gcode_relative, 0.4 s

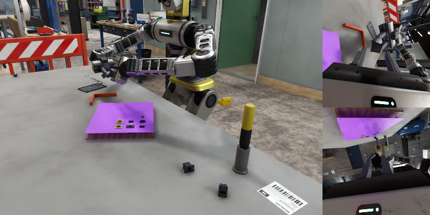R 399 -55 159, 0 96 -26, -100 0 0, 26. L 402 7 180, 0 -94 -34, -50 -29 81, 53. Base. Camera 838 1074 485, -50 -77 -39, -84 55 0

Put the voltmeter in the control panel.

T1 G91 G1 X-0.2 Y1.8 Z0.6 A0.2 B0.2 C-0.1 S16.5
